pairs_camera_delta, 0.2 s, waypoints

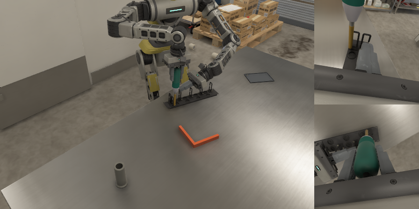R 90 -129 1209, -1 79 61, -91 24 -32, 36. L 122 -80 1317, -86 50 -10, -41 -56 72, 0. Base. Camera 1590, 0 -78 -62

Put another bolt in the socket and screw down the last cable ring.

R: position x=+1 y=+3 z=+3 rotation rx=+0.0 ry=-0.1 rz=+0.0 grip=-10 | L: position x=+2 y=+5 z=+5 rotation rx=+0.6 ry=+0.5 rz=-0.6 grip=+1 | base forward=+0 left=+0 turn_left=+0.0
